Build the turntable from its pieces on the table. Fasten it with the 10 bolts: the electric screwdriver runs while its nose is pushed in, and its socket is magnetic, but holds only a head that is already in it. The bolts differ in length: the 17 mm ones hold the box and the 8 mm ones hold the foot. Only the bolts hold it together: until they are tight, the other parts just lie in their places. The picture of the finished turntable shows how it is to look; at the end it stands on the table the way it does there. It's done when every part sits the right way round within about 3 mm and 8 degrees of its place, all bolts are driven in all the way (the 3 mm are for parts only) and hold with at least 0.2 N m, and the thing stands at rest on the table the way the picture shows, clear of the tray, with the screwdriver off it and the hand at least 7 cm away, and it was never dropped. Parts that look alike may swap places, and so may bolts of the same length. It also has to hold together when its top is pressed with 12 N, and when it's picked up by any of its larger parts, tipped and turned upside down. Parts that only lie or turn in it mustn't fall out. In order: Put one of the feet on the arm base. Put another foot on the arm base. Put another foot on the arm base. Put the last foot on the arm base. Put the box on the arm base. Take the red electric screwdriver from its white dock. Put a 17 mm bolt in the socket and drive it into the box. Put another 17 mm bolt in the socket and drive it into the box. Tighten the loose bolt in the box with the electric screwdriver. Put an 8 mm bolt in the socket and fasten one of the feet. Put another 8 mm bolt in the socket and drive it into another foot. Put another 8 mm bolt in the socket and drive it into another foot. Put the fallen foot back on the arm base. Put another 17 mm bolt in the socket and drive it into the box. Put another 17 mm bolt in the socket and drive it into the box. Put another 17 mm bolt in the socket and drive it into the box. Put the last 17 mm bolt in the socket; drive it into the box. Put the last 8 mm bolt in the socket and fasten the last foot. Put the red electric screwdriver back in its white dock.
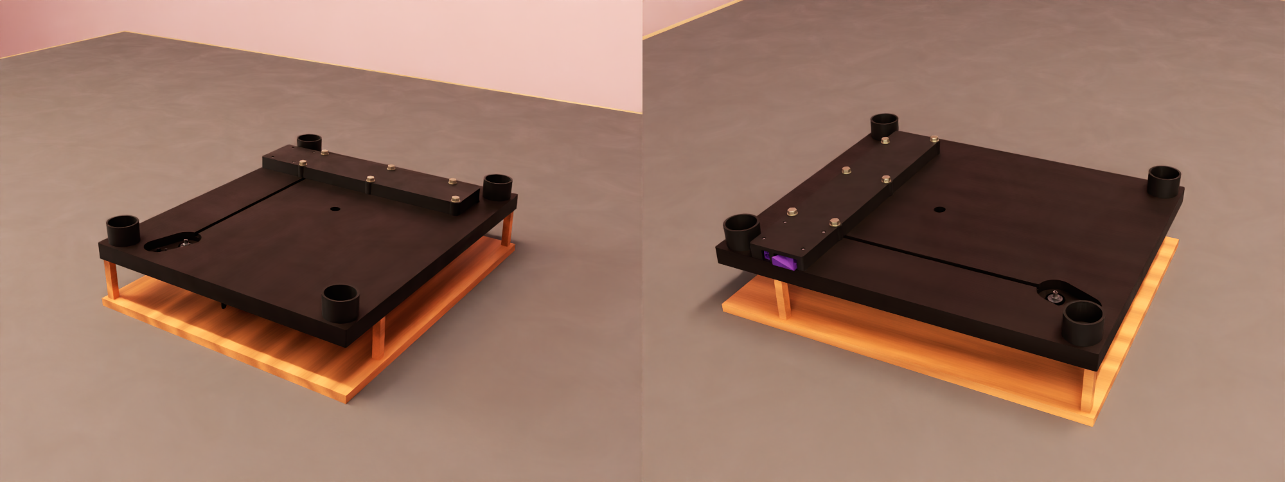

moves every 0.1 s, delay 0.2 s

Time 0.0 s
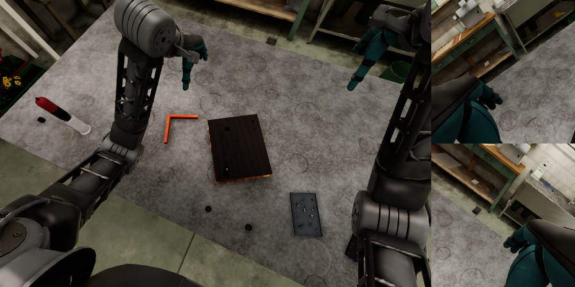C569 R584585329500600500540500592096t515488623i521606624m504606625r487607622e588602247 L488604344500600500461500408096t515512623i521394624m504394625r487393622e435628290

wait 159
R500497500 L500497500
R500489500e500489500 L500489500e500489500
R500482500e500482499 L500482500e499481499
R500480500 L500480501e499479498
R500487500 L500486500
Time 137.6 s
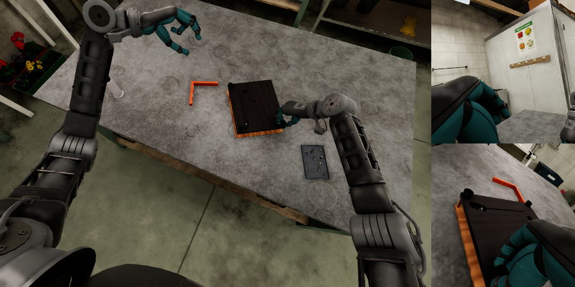C569 R574668338501600500422501563014t516533626i524562625m506562625r490543556e591609237 L485597366569571485433556452038t515480625i524427625m506426625r490460566e405619290

R500503500
R500502499
R500500500t501518494
hold
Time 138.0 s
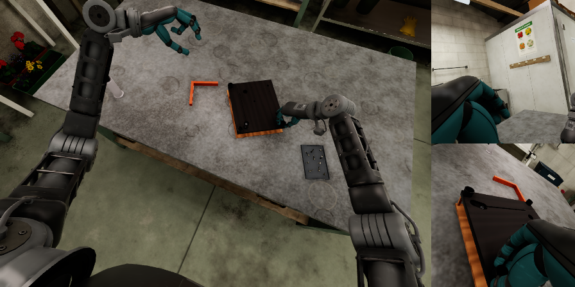C569 R574669338501600500422501563014t516533626i524562625m506562625r490543556e591610237 L485597366569571485433556452038t515480625i524427625m506426625r490460566e405619290

hold
R500500499
hold
hold
hold
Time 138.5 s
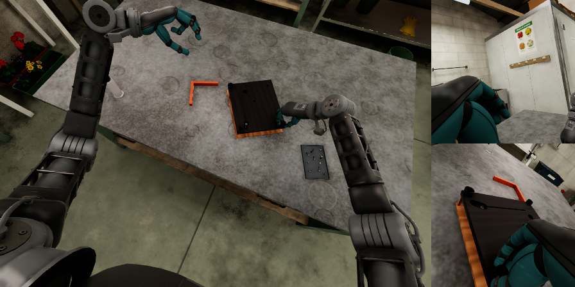C569 R574669338501600500422501563014t516533626i524562625m506562625r490543556e591610237 L485597366569571485433556452038t515480625i524427625m506426625r490460566e405619290

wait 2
Rt502515495i498491497
Rt501506499i499496499m500497499
Rt500499500i500501500m500501500
Rt500498500i500503500m500503500
Rt500496499i500505500m500505500
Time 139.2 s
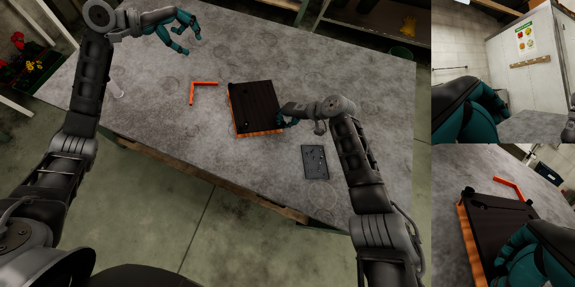C569 R574669338501600500422501563016t516532626i524562625m506562625r490543556e591610237 L485597366569571485433556452038t515480625i524427625m506426625r490460566e405619290

Rt499488499i500511500m500512500r500498504
Rt499490499i500508500m500508500r500499505
Rt499495499m501502500r500499505
R500499500t500500499i499501500r500499506
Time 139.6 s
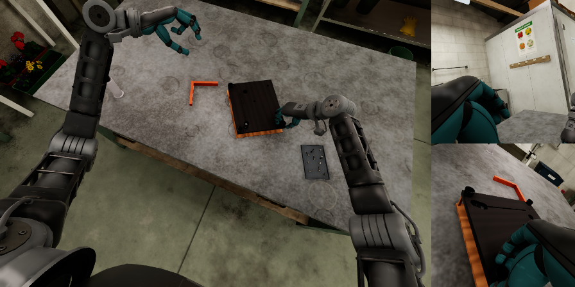C569 R574669338501600499422501563032t516524625i524571625m506572625r490542558e591610237 L485597366569571485433556452038t515480625i524427625m506426625r490460566e405619290

R500492499t500502500
R500483499t500501500i500498500m500499500r500499504
R501485500i500497500
hold
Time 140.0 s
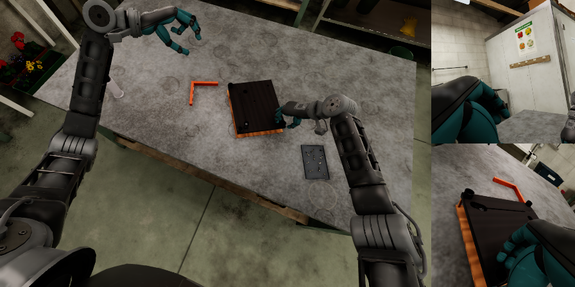C569 R574667337501600500422501563035t515523624i523573625m507571625r490540564e592610237 L485597366569571485433556452038t515480625i524427625m506426625r490460566e405619290

R499500500500500501500
R499500500
hold
hold
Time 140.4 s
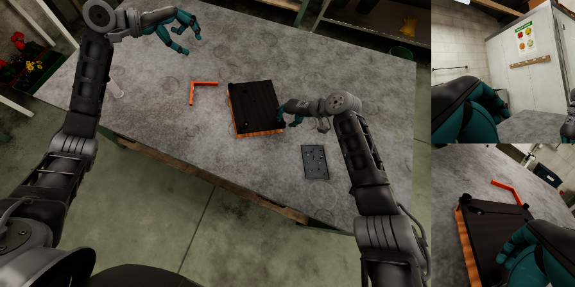C569 R574664337500600500422500563033t515523624i524570625m506571625r490540566e593609236 L485597366569571485433556452038t515480625i524427625m506426625r490460566e405619290

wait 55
R500496500
R500485500
R500472500
R500461501
R500456501
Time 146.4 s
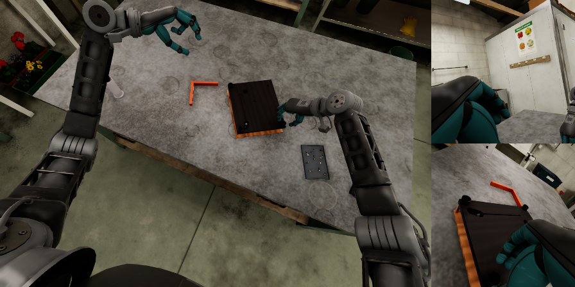C569 R574661337500600500422500563033t515523624i524570625m506571625r490540566e594608236 L485597366569571485433556452038t515480625i524427625m506426625r490460566e405619290

R499462500
R499472500
R500486499
hold
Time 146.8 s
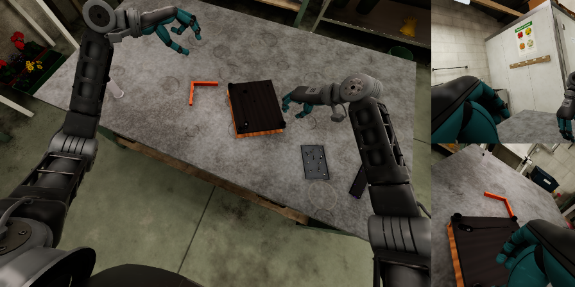C569 R574644338500600500422500563033t515523624i524570625m506571625r490540566e597603236 L485597366569571485433556452038t515480625i524427625m506426625r490460566e405619290

hold
hold
hold
hold
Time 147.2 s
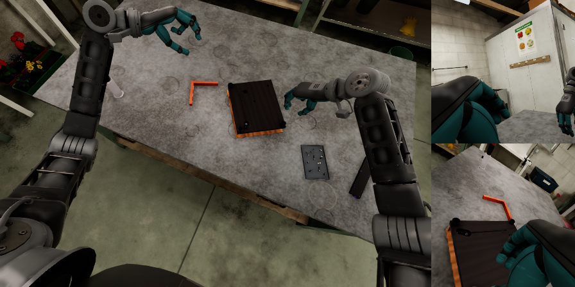C569 R574641337500600500422500563033t515523624i524570625m506571625r490540566e598602236 L485597366569571485433556452038t515480625i524427625m506426625r490460566e405619290

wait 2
B503500502
B510500507
B519500514
B529500521
B538499527
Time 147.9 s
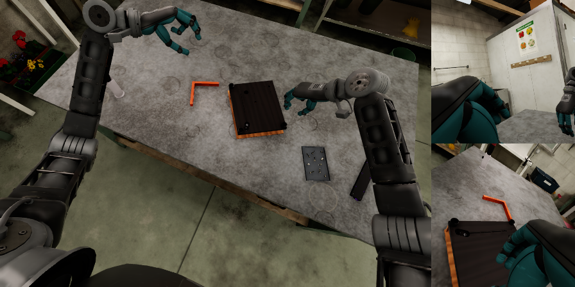C569 R570641338500600499421500562033t515523624i524570625m506571625r490540566e596602237 L481596366569571486433556450038t515480625i524427625m506426625r490460566e403618289

R500499502 B546498532
B553497537
B559495542
B563492545
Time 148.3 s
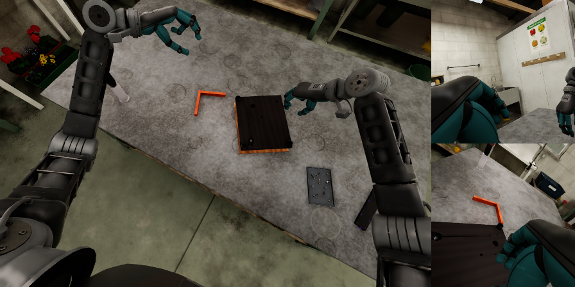C569 R573640340500600500421500562033t515523624i524570625m506571625r490540566e597601236 L484596368570571486433556451038t515480625i524427625m506426625r490460566e405618290

B566490547
B568488548
B568485549
B566482548
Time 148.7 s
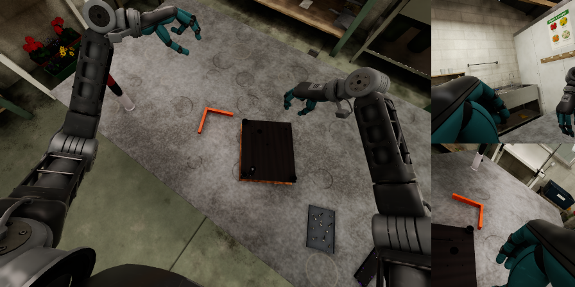C568 R569644342500600500420500560033t515523624i524570625m506571625r490540566e595606237 L479600367570570488434556449038t515480625i524427625m506426625r490460566e402623288

B564481547
B560480544
B554479541
B548480537
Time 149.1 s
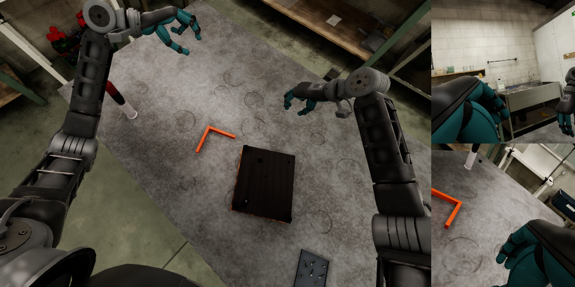C569 R571643341500600499421501561033t515523624i524570625m506571625r490540566e594604236 L481598368570570487434556450038t515480625i524427625m506426625r490460566e402621290

B541482532
B533484526
B524487520
B516491514
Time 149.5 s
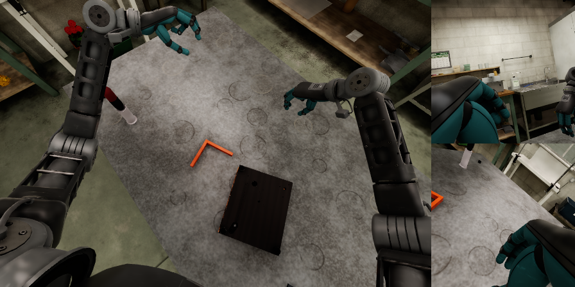C569 R571641339500600500421500562033t515523624i524570625m506571625r490540566e595603236 L482597366570570486434556451038t515480625i524427625m506426625r490460566e403620288

B509495507
hold
hold
hold
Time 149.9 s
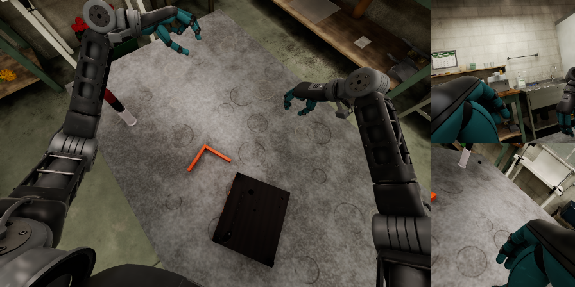C567 R572638341500600500422500563033t515523624i524570625m506571625r490540566e595600240 L483594370569571485433556452038t515480625i524427625m506426625r490460566e403617294

hold
hold
hold
R500500500
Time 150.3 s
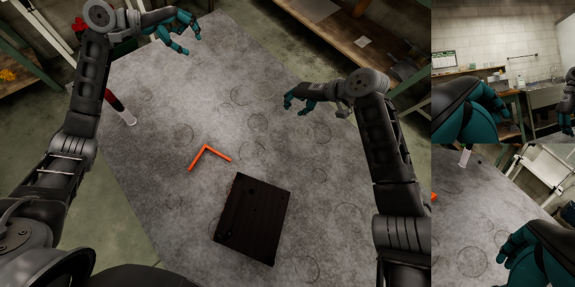C567 R572639341500600500422500563033t515523624i524570625m506571625r490540566e596600240 L483594370569571485433556452038t515480625i524427625m506426625r490460566e403617294

hold
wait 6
R504496498500502502500 L495504500500499501500
R509489494500504505500 L487510501500497503500
R517482489500507509500 L477515503500495505500
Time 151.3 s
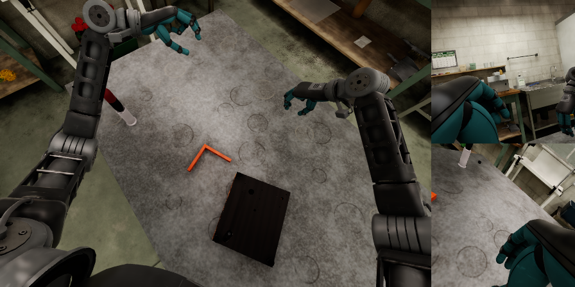C567 R572638341500600500422500563033t515523624i524570625m506571625r490540566e595600240 L483594370569571485433556452038t515480625i524427625m506426625r490460566e403617294

R523476485500510513500 L468519505500493506500
R526472482501511515500 L462521506501492507500
R526472482501511515500 L460522505501492508500
R525472482502511515500 L459521504500492508500
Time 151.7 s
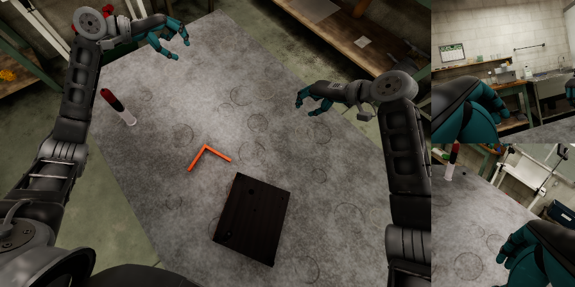C567 R579630336485599501432489572033t515523624i524570625m506571625r490540566e600601234 L471602372565576491433551446038t515480625i524427625m506426625r490460566e397617290

R524471483503511515500 L458521504499492508500
R524472483504512514500 L459523504499492507500
R524473483505512514500 L460526505500492508500i500499500
R524474482505511514500 L461527506499492508500
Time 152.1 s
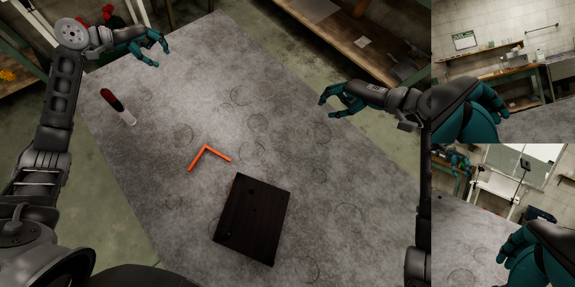C567 R589617328465593510449472581033t515523624i524570625m506571625r490540566e607603222 L453611374556583498435543438038t515480625i524427625m506426625r490460566e388617283

R524474481506511514500e510503469 L461525506499491508500
R524474482507511513500 L460524505499491508500
R524475482508511513500 L460525503499492508500
R521479484507510511500 L460525504498492507500
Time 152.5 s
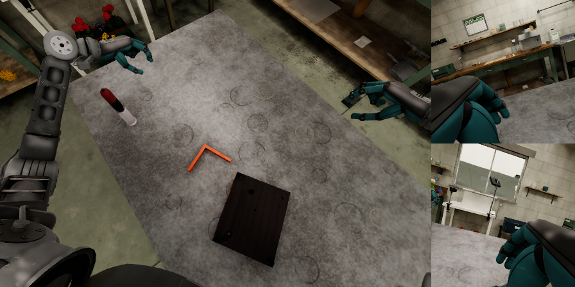C567 R598605321450583525471456585033t515523624i524570625m506571625r490540566e612605209 L436622377547588504439536429039t515480625i524426625m506426625r490460566e381616277

R517482487506508509500 L461524505498492507500t500501499m500499500
R511488492504505505500 L461524505498492508500
R504495497 L460523505498492508500t500501500
L459522505498492508500
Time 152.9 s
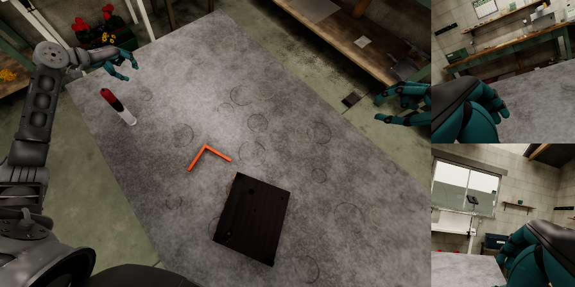C567 R606596315443571540490445583033t515523624i524570625m506571625r490540566e613607198 L419633379536593507444528422039t515480624i524426625m506426625r490460566e377615272

L460522506498491508500
L462522506498491507500
L462520506497491507500
L460518507497492508500
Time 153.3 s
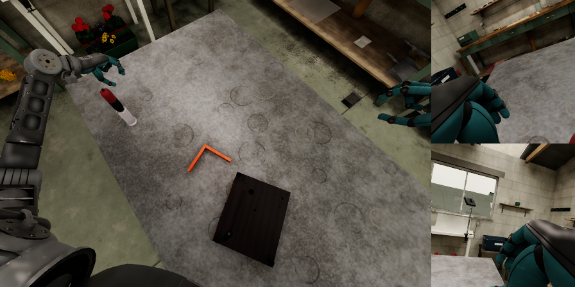C567 R607595315443571541490445583033t515523624i524570625m506571625r490540566e613607197 L401643381525597508452519414040t515481625i524426625m506425625r490460566e374613270

L459518508497492508500
L459521508497491507500
L460524508497491507500
L461526507496492507500
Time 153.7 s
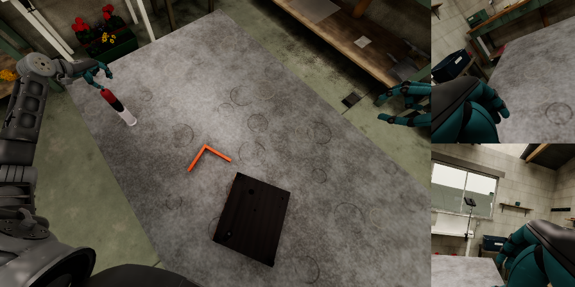C567 R607595315443571541490445583033t515523624i524570625m506571625r490540566e613607197 L383652384514599506461511408040t515481625i524426625m506425625r490460566e373611271

L462527507496493507500
L468525506497493506500
L476521504498494505500
L485514502
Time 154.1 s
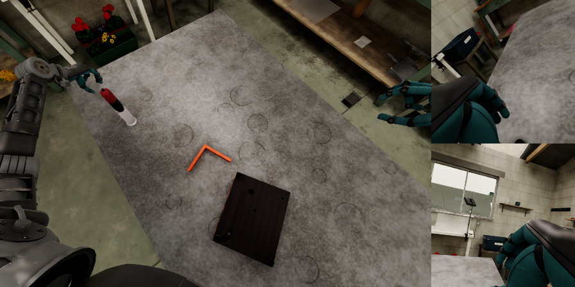C567 R607595315443571541490445583033t515523624i524570625m506571625r490540566e613607197 L366663388504600501472502404040t515481625i524426625m506425625r490460566e374608277

R501500500500500501500 L494506501500499502500
L499501500
R500500500
hold
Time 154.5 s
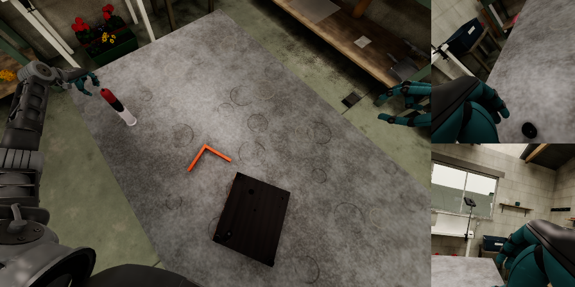C567 R607595315442571541491444583033t515523624i524570625m506571625r490540566e613607197 L361668388500600500476500403040t515481625i524426625m506425625r490460566e376608280

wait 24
L501501501
L505506502
L510511502
L514517501
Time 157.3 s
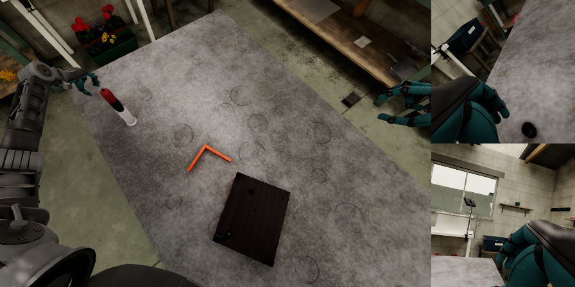C567 R607595315442571541491444583033t515523624i524570625m506571625r490540566e613607197 L361668388500600500476500403040t515481625i524426625m506425625r490460566e376608280

L514520501
L509518501
L504514500
L501510500
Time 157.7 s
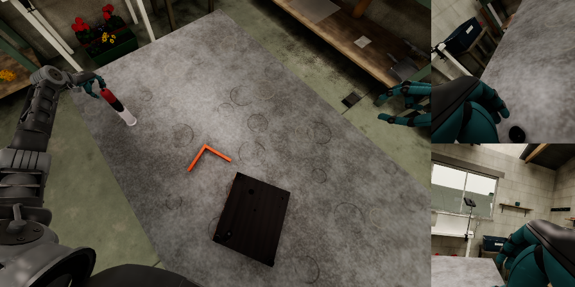C567 R607595315442571541491445583033t515523624i524570625m506571625r490540566e613607197 L366674389500600500476500403040t515481625i524426625m506425625r490460566e379611281

L500507499
L500504499
hold
Lt500494500i500505500m500505500
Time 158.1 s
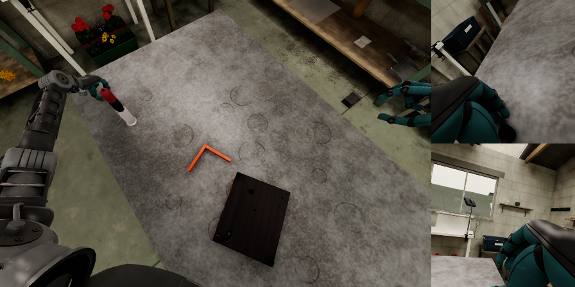C567 R607595315442571541491445583033t515523624i524570625m506571625r490540566e613607197 L367679389500600500476500403040t515481625i524426625m506425625r490460566e381612282

L500501500
Li500505500m500505500
Lt500494500i500505500m500505500
Lt500494500i500505500m500504500
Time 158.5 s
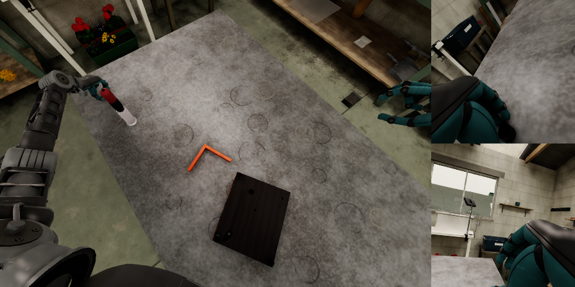C567 R607595315442571541491444583033t515523624i524570625m506571625r490540566e613607197 L367679389500600500476500403033t515478625i524430625m506430625r490460566e381612282

Lt500494499i500505500m500505500
Lt500493499i500505500m501505500
Lt500493499i500505500m501505500
Lt500495500i500505500m500505500
